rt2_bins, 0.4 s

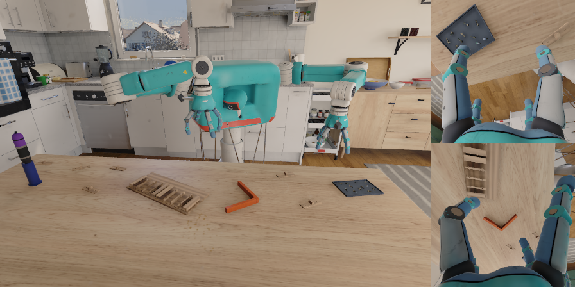R 347 -267 251, -1 0 -100, 0 100 0, 98, tips 0 -56 123, 95 0 110, 0 55 123, -95 0 110. L 453 240 150, 0 0 -100, 0 -100 0, 126, tips 0 73 123, 73 0 123, 0 -73 123, -73 0 123. Base. Camera 1094 -502 535, -86 32 -40, 36 93 -2

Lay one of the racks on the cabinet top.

0 133 184 98 129 127 125 107 128 135 128 128 128 128 128 118 128 128 128 128 128 128 128 128 128 128 0 128 128 128 128 128 128 128 128 128 128 128 128 128 128 128
